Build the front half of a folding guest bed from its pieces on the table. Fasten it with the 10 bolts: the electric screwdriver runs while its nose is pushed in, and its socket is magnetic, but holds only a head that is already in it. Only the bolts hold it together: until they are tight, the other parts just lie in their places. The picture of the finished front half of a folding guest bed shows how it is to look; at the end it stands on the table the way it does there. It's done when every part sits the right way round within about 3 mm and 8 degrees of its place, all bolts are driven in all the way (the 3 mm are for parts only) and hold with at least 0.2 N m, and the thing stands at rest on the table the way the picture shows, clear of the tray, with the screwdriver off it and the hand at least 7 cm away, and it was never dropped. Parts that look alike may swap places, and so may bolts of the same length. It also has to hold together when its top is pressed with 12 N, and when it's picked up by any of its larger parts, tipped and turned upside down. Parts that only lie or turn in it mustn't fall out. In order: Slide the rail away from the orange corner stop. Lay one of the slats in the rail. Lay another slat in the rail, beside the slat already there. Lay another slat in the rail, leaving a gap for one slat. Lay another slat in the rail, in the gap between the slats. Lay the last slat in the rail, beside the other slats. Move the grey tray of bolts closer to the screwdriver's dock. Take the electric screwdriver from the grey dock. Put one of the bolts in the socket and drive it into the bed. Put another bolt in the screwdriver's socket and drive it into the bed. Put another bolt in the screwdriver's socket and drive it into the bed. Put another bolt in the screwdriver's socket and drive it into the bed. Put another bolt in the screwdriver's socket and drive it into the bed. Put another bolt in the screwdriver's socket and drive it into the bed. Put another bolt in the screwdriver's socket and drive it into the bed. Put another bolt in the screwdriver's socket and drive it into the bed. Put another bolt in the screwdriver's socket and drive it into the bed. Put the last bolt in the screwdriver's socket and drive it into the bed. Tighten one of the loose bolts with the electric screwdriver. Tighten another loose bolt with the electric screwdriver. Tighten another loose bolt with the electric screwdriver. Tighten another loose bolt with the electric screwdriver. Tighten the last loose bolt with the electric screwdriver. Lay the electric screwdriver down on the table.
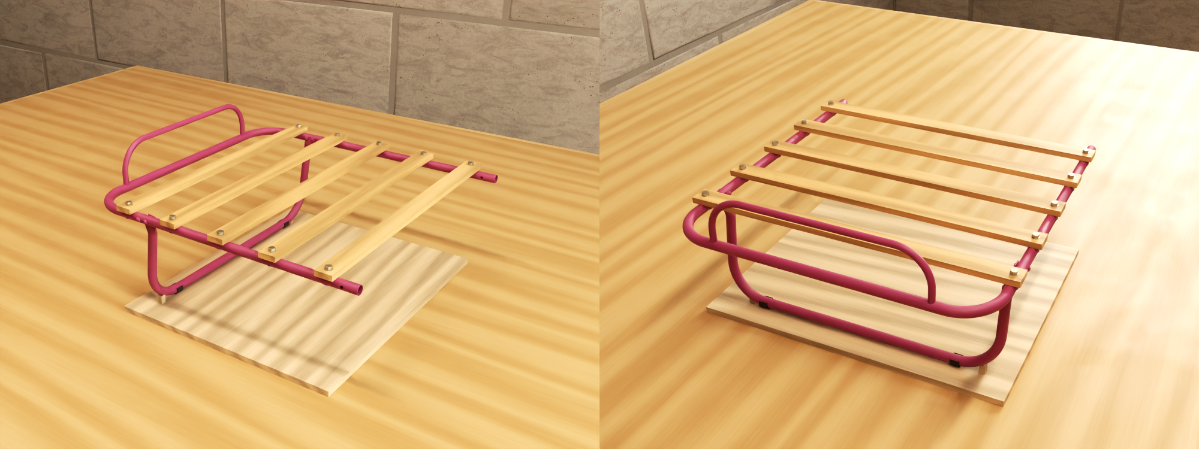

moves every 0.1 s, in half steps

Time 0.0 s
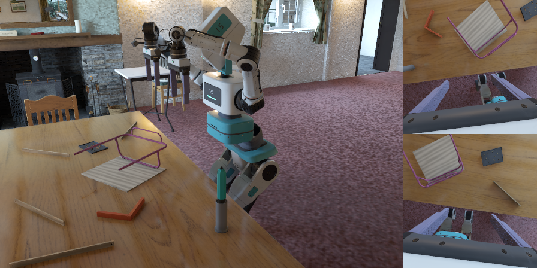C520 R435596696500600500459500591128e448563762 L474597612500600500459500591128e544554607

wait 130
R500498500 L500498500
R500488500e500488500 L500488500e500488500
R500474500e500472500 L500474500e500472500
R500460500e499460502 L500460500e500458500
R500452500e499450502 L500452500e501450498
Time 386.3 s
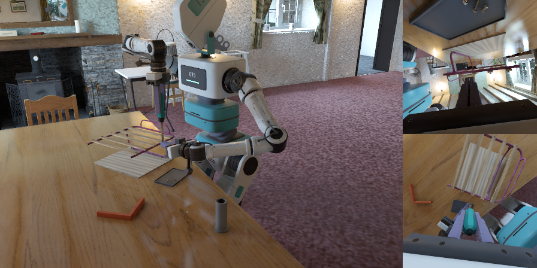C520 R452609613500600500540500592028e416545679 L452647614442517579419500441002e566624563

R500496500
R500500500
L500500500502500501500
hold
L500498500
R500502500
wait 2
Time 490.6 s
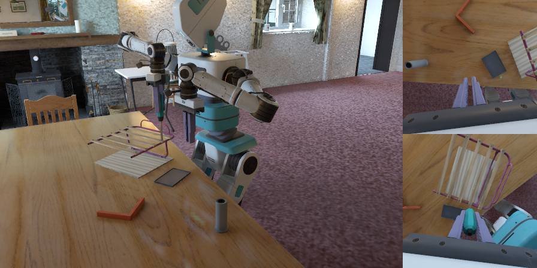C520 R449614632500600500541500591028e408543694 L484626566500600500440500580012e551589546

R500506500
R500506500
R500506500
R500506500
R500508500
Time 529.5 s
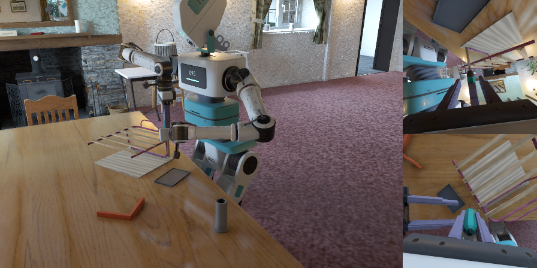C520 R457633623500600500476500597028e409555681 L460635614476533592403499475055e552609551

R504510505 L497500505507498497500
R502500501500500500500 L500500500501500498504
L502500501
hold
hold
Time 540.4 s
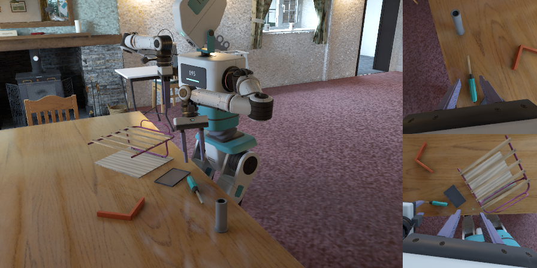C520 R458606623500600500476500597056e413544684 L488647564508595470403500475056e547587546

hold
hold
hold
hold
hold
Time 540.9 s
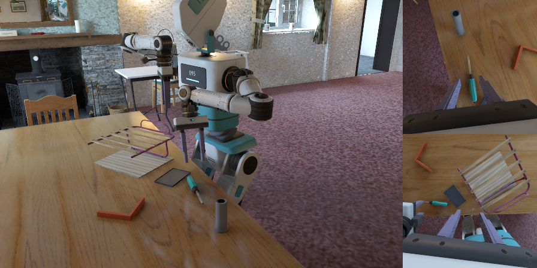C520 R458606623500600500476500597056e413544684 L488647564508595470403500475056e547587546

done
